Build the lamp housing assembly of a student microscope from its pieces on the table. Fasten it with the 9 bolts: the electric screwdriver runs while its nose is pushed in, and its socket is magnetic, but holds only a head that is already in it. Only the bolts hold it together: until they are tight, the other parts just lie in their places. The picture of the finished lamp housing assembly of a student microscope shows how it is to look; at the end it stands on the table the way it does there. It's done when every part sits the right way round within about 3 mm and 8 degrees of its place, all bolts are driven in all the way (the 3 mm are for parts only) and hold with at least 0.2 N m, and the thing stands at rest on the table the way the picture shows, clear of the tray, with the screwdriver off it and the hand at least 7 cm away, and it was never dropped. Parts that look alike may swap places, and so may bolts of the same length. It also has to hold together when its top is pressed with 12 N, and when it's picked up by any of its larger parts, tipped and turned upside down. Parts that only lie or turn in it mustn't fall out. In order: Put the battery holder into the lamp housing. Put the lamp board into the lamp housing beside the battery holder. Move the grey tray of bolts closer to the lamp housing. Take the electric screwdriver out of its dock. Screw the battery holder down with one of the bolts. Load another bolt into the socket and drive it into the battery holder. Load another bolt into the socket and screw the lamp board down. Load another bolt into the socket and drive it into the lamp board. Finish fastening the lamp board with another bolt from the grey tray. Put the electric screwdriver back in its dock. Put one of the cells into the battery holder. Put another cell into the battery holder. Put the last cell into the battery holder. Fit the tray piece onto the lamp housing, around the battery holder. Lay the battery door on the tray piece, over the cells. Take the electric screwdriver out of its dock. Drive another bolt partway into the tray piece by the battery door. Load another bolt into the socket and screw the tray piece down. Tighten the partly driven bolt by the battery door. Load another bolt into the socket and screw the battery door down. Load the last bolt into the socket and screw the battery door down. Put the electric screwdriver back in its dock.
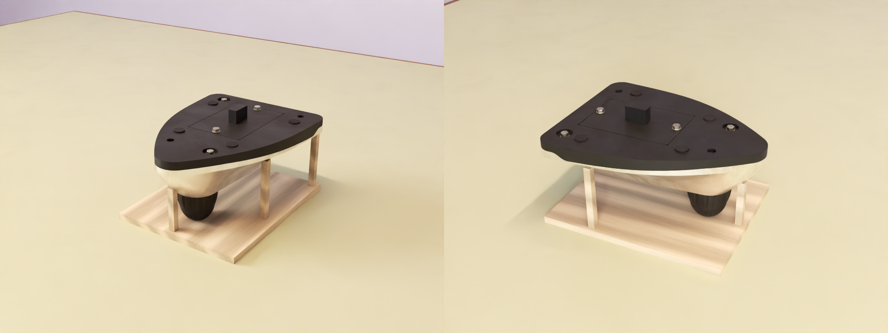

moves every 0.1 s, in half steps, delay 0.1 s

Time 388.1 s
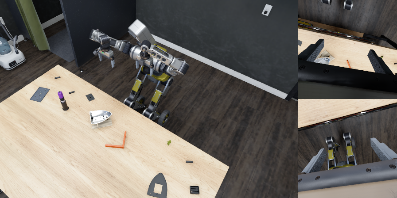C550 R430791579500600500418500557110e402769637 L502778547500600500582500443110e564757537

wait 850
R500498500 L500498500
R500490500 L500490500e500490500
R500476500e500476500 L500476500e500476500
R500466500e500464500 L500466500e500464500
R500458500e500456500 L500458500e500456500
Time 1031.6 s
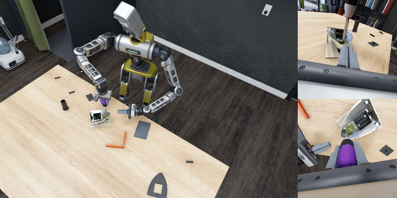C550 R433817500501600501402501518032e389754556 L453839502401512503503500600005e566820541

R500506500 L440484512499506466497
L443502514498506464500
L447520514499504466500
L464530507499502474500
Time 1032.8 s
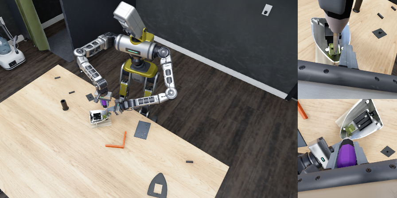C550 R433819500501600501402501518032e389755556 L434843507413549508509500600000e551800515

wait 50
R500498498
hold
hold
R500500500
R500502500
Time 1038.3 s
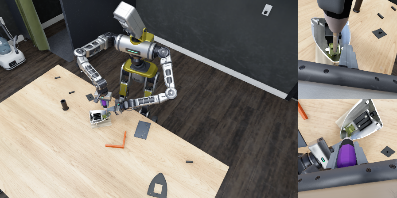C550 R433819499501600501402501518032e390755556 L434843507413549508509500600000e551800515

hold
R500502500
hold
R500502500
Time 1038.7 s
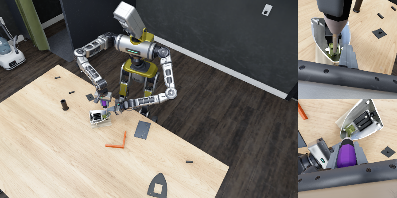C550 R433820499501600501402501518032e390756556 L434843507413549508509500600000e551800515

R500502500
hold
hold
hold
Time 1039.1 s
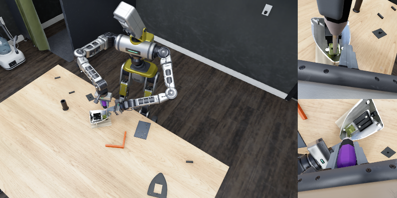C550 R433821499501600501402501518032e390756556 L434843507413549508509500600000e551800515

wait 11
R502498502
hold
R502496502
hold
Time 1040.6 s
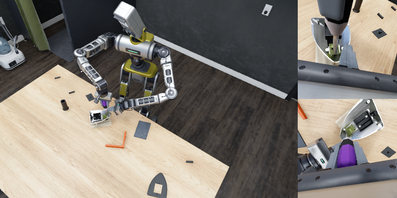C550 R434821499501600501402501518032e390756556 L434843507413549508509500600000e551800515

R500500500
R500502500
R500502500
R500502500
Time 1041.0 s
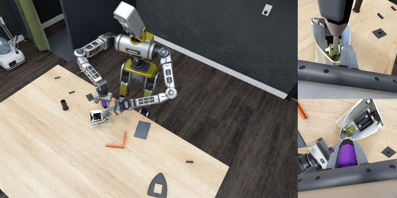C550 R434821500501600501402501518032e390756556 L434843507413549508509500600000e551800515

hold
R500500500
R500500500
R500502500
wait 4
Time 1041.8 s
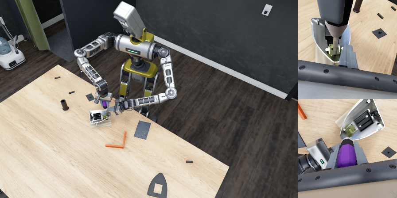C550 R434822499501600501402501518032e390756556 L434843507413549508509500600000e551800515

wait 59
R500506500
R500508500
R500510500
R500510500
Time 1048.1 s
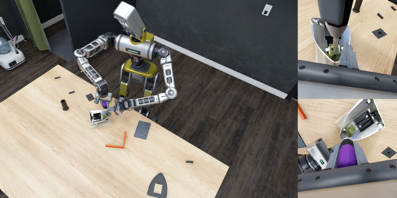C550 R434822500501600500402501518032e390757556 L434843507413549508509500600000e551800515

R500510500
hold
hold
L500500498
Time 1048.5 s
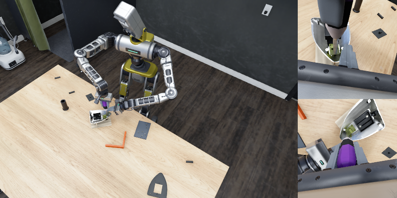C550 R434823500501600500402501518032e390757555 L434843507413549508509500600000e551800515

hold
hold
hold
hold
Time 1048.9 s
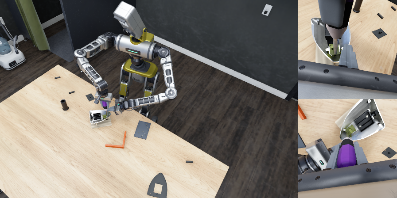C550 R434823500501600501402501518032e390757555 L434843507413549508509500600000e551800515

hold
hold
hold
hold
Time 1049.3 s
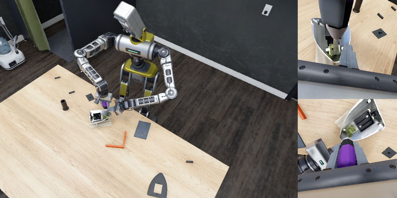C550 R434823500501600501402501518032e390757555 L434843507413549508509500600000e551800515

hold
R500506500
hold
R500504500
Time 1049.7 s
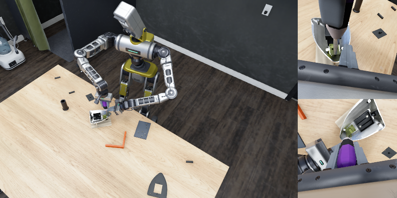C550 R434823500501600501402501518032e390757555 L434843507413549508509500600000e551800515

R500500500
R500498500
R500498500
R500498500
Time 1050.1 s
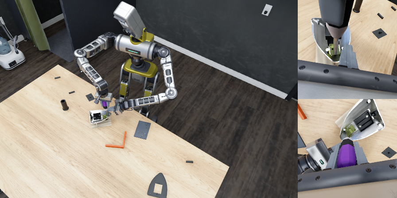C550 R434822500501600501402501518032e390757556 L434843507413549508509500600000e551800515

hold
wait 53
R500502500
R500504500
R500510500
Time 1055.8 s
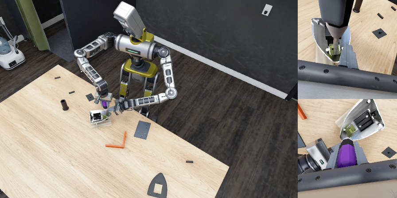C550 R434822500501600501402501518032e390757556 L434843507413549508509500600000e551800515

R500514500
hold
R500510500
hold
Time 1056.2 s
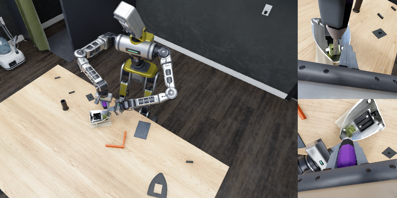C550 R434823499501600501402501518032e390757555 L434843507413549508509500600000e551800515

hold
hold
hold
hold
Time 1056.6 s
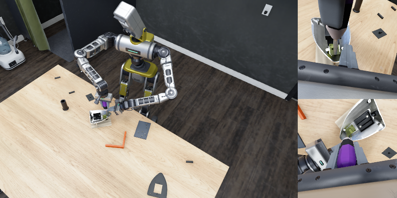C550 R434823499501600501402501518032e390757555 L434843507413549508509500600000e551800515

hold
R500510500
hold
hold
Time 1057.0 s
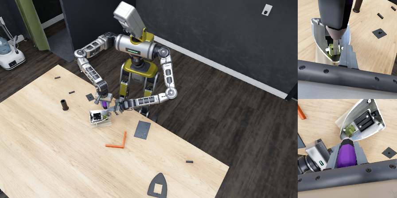C550 R434823499501600501402501518032e390757555 L434843507413549508509500600000e551800515

hold
hold
hold
hold
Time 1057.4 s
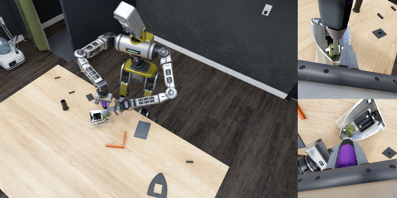C550 R434823499501600501402501518032e390758555 L434843507413549508509500600000e551800515

R500510502
hold
R500510500
hold
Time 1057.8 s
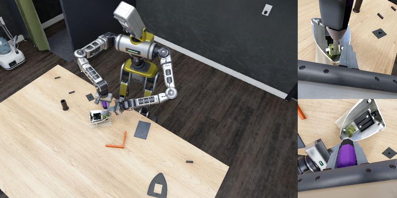C550 R434823500501600500402501518032e390758555 L434843507413549508509500600000e551800515

hold
hold
hold
hold
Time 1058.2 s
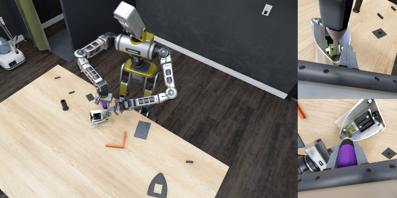C550 R434824500500600501401500517032e390758555 L434843507413549508509500600000e551800515

hold
hold
hold
hold
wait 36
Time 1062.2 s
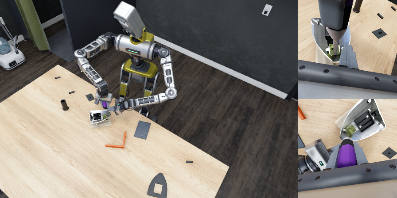C550 R434824499501600501402501518032e390758555 L434843507413549508509500600000e551800515

hold
hold
hold
hold
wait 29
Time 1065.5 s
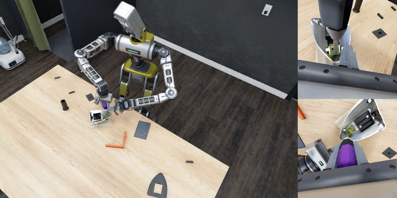C550 R434824499501600501402501518032e390758555 L434843507413549508509500600000e551800515

hold
hold
hold
hold
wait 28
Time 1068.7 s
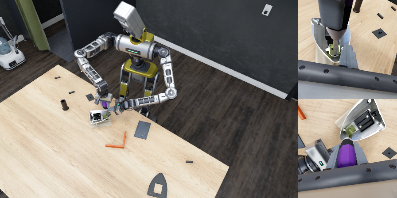C550 R434824499501600501402501518032e390758555 L434843507413549508509500600000e551800515

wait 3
L500502500
L500504498
R500506500 L502508498
L502512498
R500504500 L500512498
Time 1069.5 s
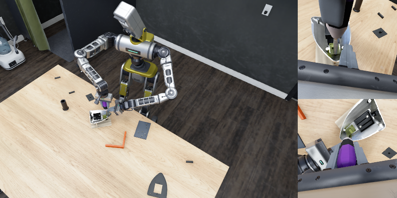C550 R434823499501600501402501518032e390758555 L434844506413549508509500600000e551800515

R500502502 L498510498
R500500502 L500512498
R500500500 L502514500
R500494500
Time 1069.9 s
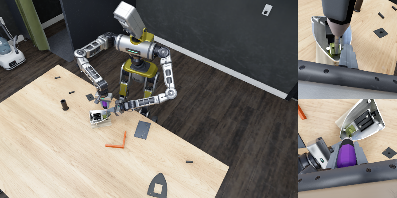C550 R434823500501600500402501518032e390757556 L434845506413548508509501600000e550801516

R500488500e500488500 L502516502
R500474500
R500466500
R500464498
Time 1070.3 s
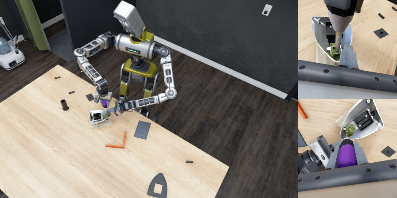C550 R434819500501600500402501518032e390755556 L434845506412547507509501600000e550801516

R500460498
R500466498 L504514504
R498478500 L506512504
R500488500 L508504502
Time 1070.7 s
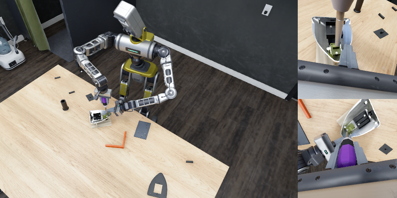C550 R434812500501600500402501518032e390752556 L434845506412547507509501600000e550801516

L510494504
L512480501498502496500
R500498500 L516468497494504498500
L526472493484510495500
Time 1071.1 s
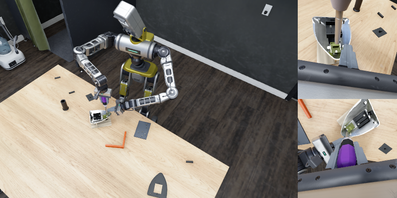C550 R434811500501600501402501518032e390751556 L436842506413549508510502599000e552799515

L536484491472518489500
R504496500 L545498484457530486500
R512494501 L555512480447538482500
R534490503 L561516479443544478500
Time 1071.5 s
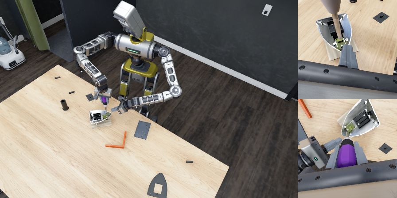C550 R434811499501600501402501518032e390751556 L445840503420559508528525593000e557793513

R556484504e531486483 L565518479443550476500
R570480503 L565518475445554478500e520468491
R574478503 L565518475449556478500
R560480503 L565516477451558476500
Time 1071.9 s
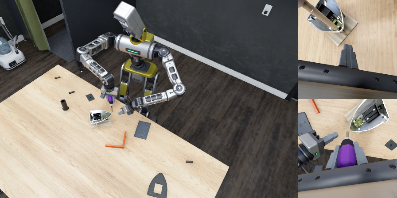C550 R447808500501600501402501518032e396749553 L459844498434575507564551557000e563786512

R540488504 L567518479453560476508
R520494501 L567516479457562476500
L567516477461566476500
L567516477465568475500e508476496
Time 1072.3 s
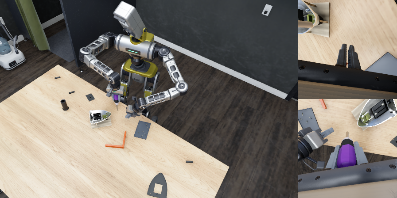C550 R455806501501600501402501518032e402748550 L474847493453588505588547503006e566781512

L565514475469568475500
L565514475473570475500
L565516477475572475500
L565516477479572475500
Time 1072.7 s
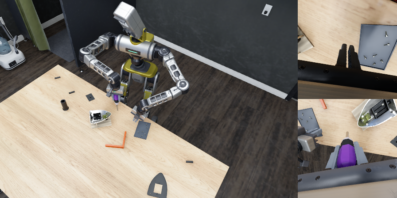C550 R455806501501600501402501518032e402748550 L489851488473596504581525448006e568777511

L567514477483572473500e498482496
L563512477487568475500
L553510482493562478500
L541508486495546482500
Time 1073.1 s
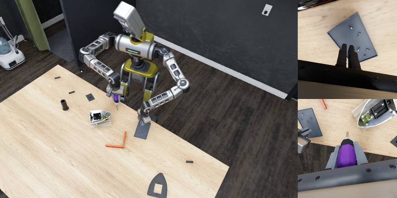C550 R455806501501600501402501518032e402748550 L503854483493600501545504411006e568774511

L526504491498528488500
L512502496498514494500
hold
hold
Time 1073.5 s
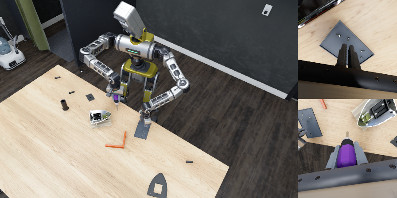C550 R455806501501600501402501518032e402748550 L508855481501600500527500404006e568773511

L500500500500500500500
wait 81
L500506500
L500516500
L500528500
L500538500500498500500
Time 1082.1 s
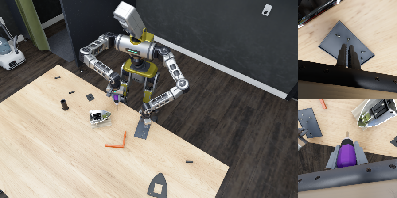C550 R455806501501600501402501518032e402748550 L508857481501600500527500404006e567774510

L500534502
L502522502
L500512500
hold
